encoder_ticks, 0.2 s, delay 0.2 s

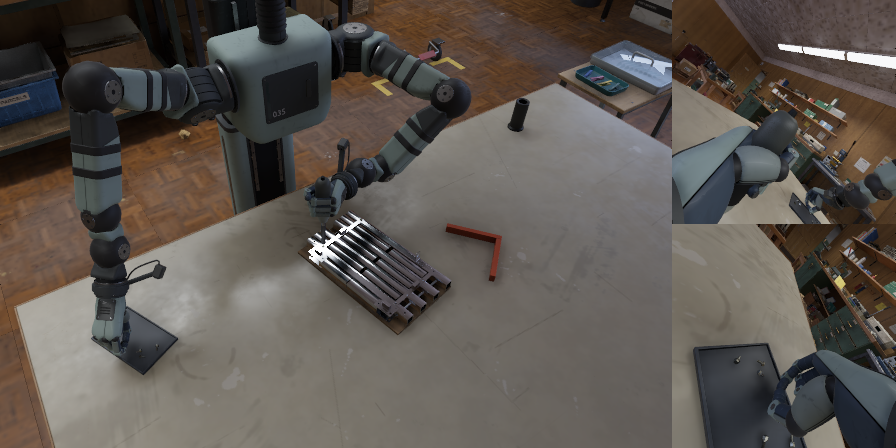R joints 144 41 -36 109 -5 17 -17, 399 -548 15, 0 0 -100, 80 -60 0, 0, tips 15 33 90, 17 44 91, 5 37 54, -9 36 48. L joints 91 18 41 118 -63 19 -25, 382 -129 185, -25 -96 11, -97 24 -9, 0, tips 31 -55 86, 16 -28 62, 5 -27 61, -7 -24 57. Torso joints 630. Base. Camera 1101 -506 939, -59 38 -71, 54 84 1
3689,2518,1638,3288,1986,2240,1853,0,15,33,90,17,44,91,5,37,54,-9,36,48,3081,2251,2511,3392,1334,2265,1759,0,31,-55,86,16,-28,62,5,-27,61,-7,-24,57,630,0,0,2048

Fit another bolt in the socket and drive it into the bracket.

3709,2477,1629,3329,1958,2208,1781,0,15,37,88,17,39,89,5,37,53,-9,36,48,3113,2235,2544,3364,1388,2316,1875,0,28,-64,80,18,-37,45,5,-37,47,-8,-35,42,630,0,0,2048
